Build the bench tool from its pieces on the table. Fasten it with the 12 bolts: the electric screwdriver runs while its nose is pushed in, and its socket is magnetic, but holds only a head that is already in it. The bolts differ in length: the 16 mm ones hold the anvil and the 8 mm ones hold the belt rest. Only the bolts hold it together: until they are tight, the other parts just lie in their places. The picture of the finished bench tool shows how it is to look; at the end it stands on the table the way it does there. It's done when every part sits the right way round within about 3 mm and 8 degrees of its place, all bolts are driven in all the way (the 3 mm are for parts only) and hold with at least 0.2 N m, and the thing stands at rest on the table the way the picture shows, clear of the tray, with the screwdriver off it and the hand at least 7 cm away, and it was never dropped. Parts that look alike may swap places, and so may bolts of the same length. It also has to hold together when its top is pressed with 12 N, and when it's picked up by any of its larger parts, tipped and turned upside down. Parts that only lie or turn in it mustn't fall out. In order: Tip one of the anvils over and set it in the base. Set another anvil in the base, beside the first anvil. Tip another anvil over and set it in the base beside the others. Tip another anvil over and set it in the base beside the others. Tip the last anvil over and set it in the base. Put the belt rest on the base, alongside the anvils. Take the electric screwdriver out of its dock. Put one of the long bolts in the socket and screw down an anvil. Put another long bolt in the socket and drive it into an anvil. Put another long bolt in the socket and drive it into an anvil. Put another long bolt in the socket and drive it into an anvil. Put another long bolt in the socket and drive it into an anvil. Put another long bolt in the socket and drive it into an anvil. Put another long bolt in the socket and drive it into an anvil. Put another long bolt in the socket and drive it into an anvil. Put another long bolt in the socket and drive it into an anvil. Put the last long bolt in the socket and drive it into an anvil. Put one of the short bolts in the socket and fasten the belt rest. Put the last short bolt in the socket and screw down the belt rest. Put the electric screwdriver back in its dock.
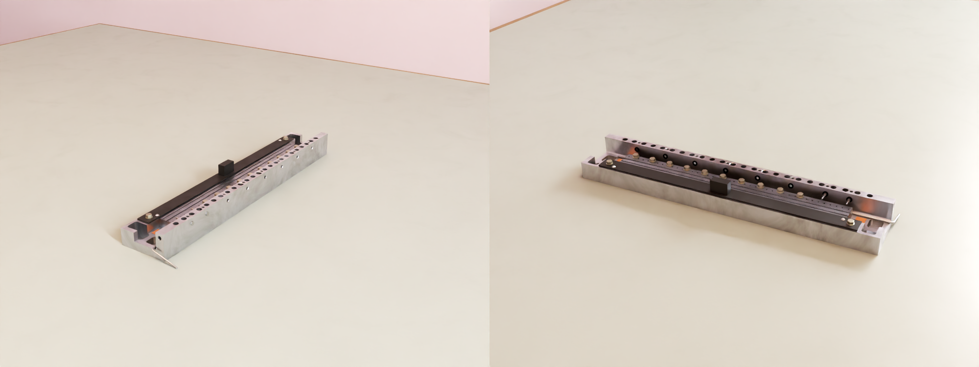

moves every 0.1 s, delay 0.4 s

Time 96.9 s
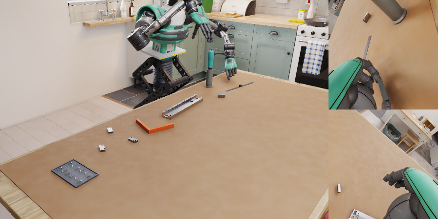C524 R550575661500600500574500433096t515488623i521606624m504606625r487607622l472604602e465577656 L609657736525597495522500598022t517479606i517429608m506455563r490458556l478458551e606595844

L499502500496500481500
L499501500496500482500
L499501500496500484500
L499501500497500487500
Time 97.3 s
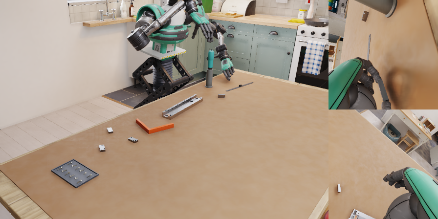C524 R550575661500600500574500433096t515488623i521606624m504606625r487607622l472604602e465577656 L609658736550586489522500598022t517479606i517429608m506455563r490458556l478458551e602598846

L499501500498500491500
L500501500499500495500
hold
L500500500
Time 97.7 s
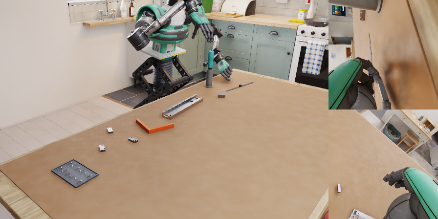C524 R550575661500600500574500433096t515488623i521606624m504606625r487607622l472604602e465577656 L610658735569570484522500598022t517479606i517429608m506455563r490458556l478458551e598604847

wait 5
L500500500
L500502500
L499503500
L499503501
L500503501
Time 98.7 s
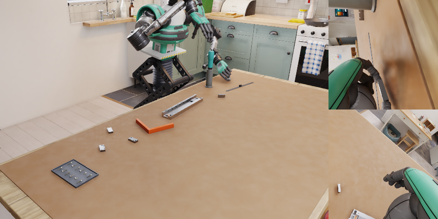C524 R550575661500600500574500433096t515488623i521606624m504606625r487607622l472604602e465577656 L610658735571568484522500598022t517479606i517429608m506455563r490458556l478458551e597605847

L501503501
L500499500i502510497
hold
hold
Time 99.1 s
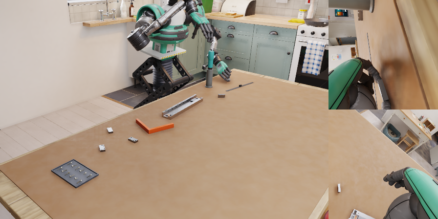C524 R550575661500600500574500433096t515488623i521606624m504606625r487607622l472604602e465577656 L610659735572568484522500598022t516478606i517429608m506455563r490458556l478458551e596605847

hold
hold
hold
hold
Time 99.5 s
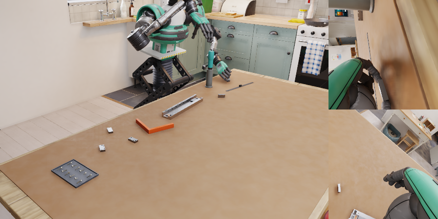C524 R550575661500600500574500433096t515488623i521606624m504606625r487607622l472604602e465577656 L610659735571568484522500598022t517478606i517429608m506455563r490458556l478458551e596605847

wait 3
L501500500t501494498i501507498
Lt500499500i500502500
Lt500501500i500499500
L500500501t500502500i500499500
Lt499503500i500498500
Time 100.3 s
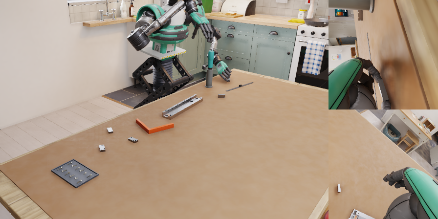C524 R550575661500600500574500433096t515488623i521606624m504606625r487607622l472604602e465577656 L610659735571568484522500598022t517479607i517429608m506455563r490458556l478458551e596605847

Lt498503500i500498500
Lt498504500i499495499m500501503r500501502l500501501
Lt500502500i499495499m500501507r500503503l500502505
Li499497500m500502507r500501506l500501504
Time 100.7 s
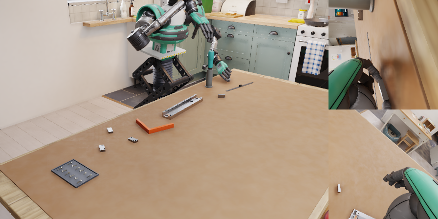C524 R550575661500600500574500433096t515488623i521606624m504606625r487607622l472604602e465577656 L610659736571568484522500598025t516481607i517426608m506455563r490458556l478458551e596605847

Li499500500m500500506r500501504l501502504
Li500501500m500500505r500500503l501501504
Lr500500502l501501504
Lr500500502
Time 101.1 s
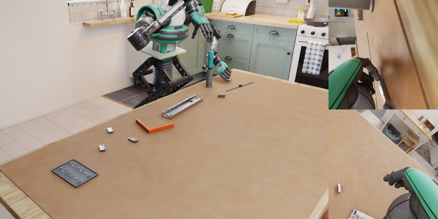C524 R550575661500600500574500433096t515488623i521606624m504606625r487607622l472604602e465577656 L610659736571568484522500598029t516484607i516421608m506457570r490460561l478460555e596605848

Lr500500502
Lr500500502
hold
hold
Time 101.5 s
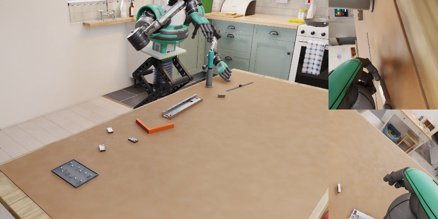C524 R550575661500600500574500433096t515488623i521606624m504606625r487607622l472604602e465577656 L610659736571568484522500598029t516484607i516422607m506457574r490460565l479461559e596605848

hold
hold
Lr500500501
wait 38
L500499500
L500490501
L501478501
L502472500501500505500
L502473499503500511500
L501481498504500516500
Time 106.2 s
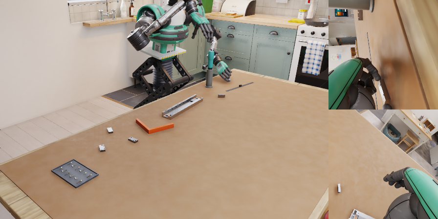C524 R550575661500600500574500433096t515488623i521606624m504606625r487607622l472604602e465577656 L610659736571568484522500598029t516484607i516422607m506457574r490460566l479461559e597604848

L500493499504500518500
L501500500504500518500
L502502500504500518500
L502502500504500519500
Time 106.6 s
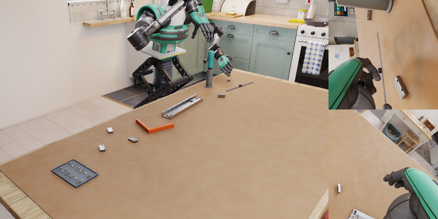C524 R550575661500600500574500433096t515488623i521606624m504606625r487607622l472604602e465577656 L610648736561578487522500598029t516484607i516422607m506457574r490460566l479461559e602598848

L502502499504500519500
L501503499504500519500
L500504500504500519500
L501504500504500518500
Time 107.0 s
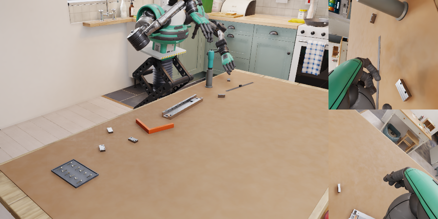C524 R550575661500600500574500433096t515488623i521606624m504606625r487607622l472604602e465577656 L610649736541591491521500598029t516484607i516422607m506457574r490460566l479461559e606593846

L502503500504500518500
L502503500504500519500
L501504500504500519500
L501505500504500518500
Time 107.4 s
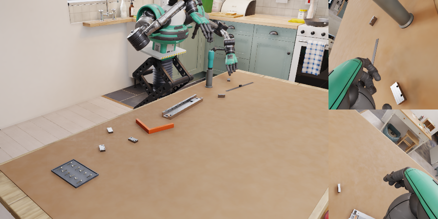C524 R550575661500600500574500433096t515488623i521606624m504606625r487607622l472604602e465577656 L609651736511599498521500598029t516484607i516422607m506457574r490460566l479461559e608593843

L502504500504500517500
L501503500504500514500
L501502500503500510500
L501502500
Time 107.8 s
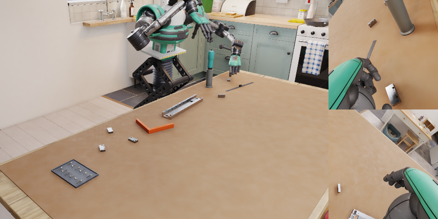C524 R550575661500600500574500433096t515488623i521606624m504606625r487607622l472604602e465577656 L609653736484599503522500598029t516484607i516422607m506457574r490460566l479461559e608596839

hold
L499500500500500500500
hold
hold
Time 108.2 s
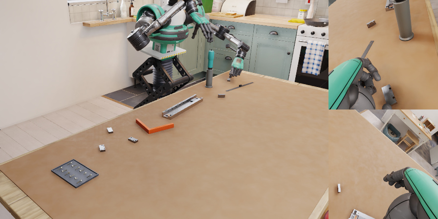C524 R550575661500600500574500433096t515488623i521606624m504606625r487607622l472604602e465577656 L609653736469595507522500598029t516484607i516422607m506457574r490460566l479461559e609599835

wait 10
L500501500
L500503500500499500500
L499504500
L499505500
L498505500
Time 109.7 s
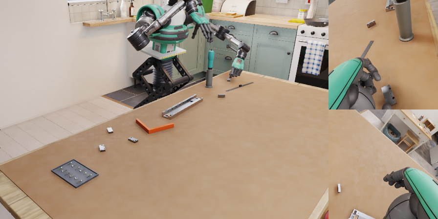C524 R550575661500600500574500433096t515488623i521606624m504606625r487607622l472604602e465577656 L609654736469595507522500598029t516484607i516422607m506457574r490460566l479461559e609599835

L498505500500499501500
L499505500
L500505500
L500505500
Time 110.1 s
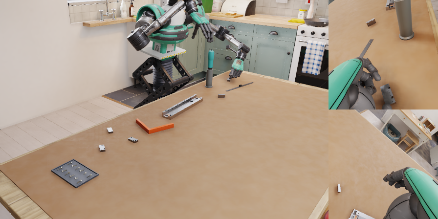C524 R550575661500600500574500433096t515488623i521606624m504606625r487607622l472604602e465577656 L608656736468595507521500598029t516484607i516422607m506457574r490460566l479461559e608599835

L499504500
L499503500
L500503500
L500503500
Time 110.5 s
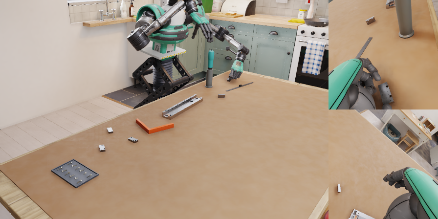C524 R550575661500600500574500433096t515488623i521606624m504606625r487607622l472604602e465577656 L608659736468594507520500598029t516484607i516422607m506457574r490460566l479461559e608600835

L500503500
L500503500
L500504500
L500500500
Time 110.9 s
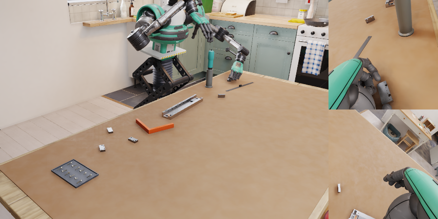C524 R550575661500600500574500433096t515488623i521606624m504606625r487607622l472604602e465577656 L608660736468594507520500598029t516484607i516422607m506457574r490460566l479461559e607601834

hold
hold
hold
hold
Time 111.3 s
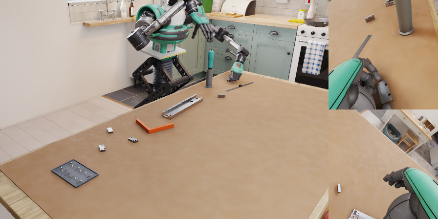C524 R550575661500600500574500433096t515488623i521606624m504606625r487607622l472604602e465577656 L608660736468594507520500598029t516484607i516422607m506457574r490460566l479461559e607601834

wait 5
L500499500
L500497501
L500495501t500498500i500503500
Lt501495500i501505500
hold
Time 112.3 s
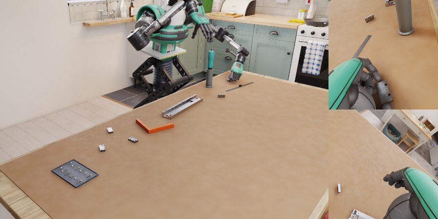C524 R550575661500600500574500433096t515488623i521606624m504606625r487607622l472604602e465577656 L608660736468594507520500598029t516484607i516422607m506457574r490460566l479461559e607601834

Lt501496500i501505500
Li500505500
Lt499502500i499500500
Lt499499499i500503499m500500499r500500499
